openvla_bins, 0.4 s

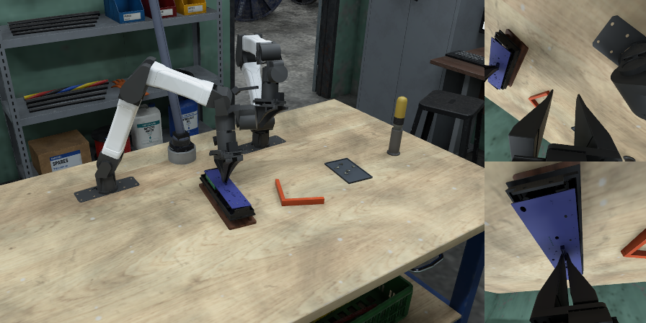R -54 52 1539, 9 99 9, 91 -11 40, 5. L 53 -127 1732, -4 99 13, 58 -8 81, 42. Camera 853, 0 -88 -48

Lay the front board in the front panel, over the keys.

127 128 127 131 132 121 0 128 128 128 128 128 128 143
